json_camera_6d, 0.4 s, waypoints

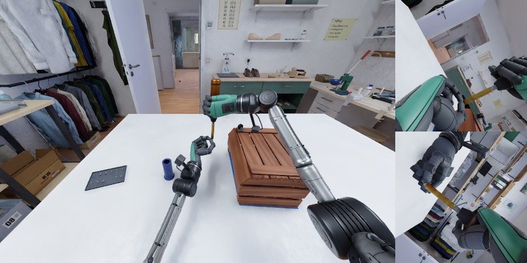R 32 -102 531, -50 -34 80, -84 41 -35, 0, tips 35 63 103, 20 37 68, 5 35 69, -9 32 65, -22 30 62. L 64 33 555, 83 -47 28, 50 44 -74, 0, tips 18 -40 106, 19 -52 108, 6 -45 63, -10 -43 57, -22 -41 52. Base. Head 0 23. Camera 1265, 0 -83 -55
{"right": {"position": [0.032, -0.102, 0.531], "rotation": [0.209, 0.844, 0.493, -0.839, 0.414, -0.353], "gripper": 0.000, "thumb": [0.035, 0.063, 0.103], "index": [0.020, 0.037, 0.068], "middle": [0.005, 0.035, 0.069], "ring": [-0.009, 0.032, 0.065], "little": [-0.022, 0.030, 0.062]}, "left": {"position": [0.064, 0.033, 0.555], "rotation": [-0.227, -0.760, -0.609, 0.503, 0.444, -0.742], "gripper": 0.000, "thumb": [0.018, -0.040, 0.106], "index": [0.019, -0.052, 0.108], "middle": [0.006, -0.045, 0.063], "ring": [-0.010, -0.043, 0.057], "little": [-0.022, -0.041, 0.052]}, "base": [0.000, 0.000, 0.000], "head": [0.000, 0.400]}

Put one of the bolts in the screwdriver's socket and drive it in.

{"right": {"position": [0.031, -0.101, 0.531], "rotation": [0.206, 0.845, 0.494, -0.841, 0.411, -0.353], "gripper": 0.000, "thumb": [0.034, 0.065, 0.102], "index": [0.020, 0.046, 0.055], "middle": [0.004, 0.046, 0.059], "ring": [-0.011, 0.042, 0.051], "little": [-0.023, 0.042, 0.047]}, "left": {"position": [0.065, 0.027, 0.550], "rotation": [-0.219, -0.767, -0.603, 0.503, 0.441, -0.743], "gripper": 0.000, "thumb": [0.021, -0.057, 0.095], "index": [0.023, -0.035, 0.095], "middle": [0.006, -0.044, 0.063], "ring": [-0.010, -0.043, 0.057], "little": [-0.022, -0.041, 0.051]}, "base": [0.000, 0.000, 0.000], "head": [0.001, 0.400]}
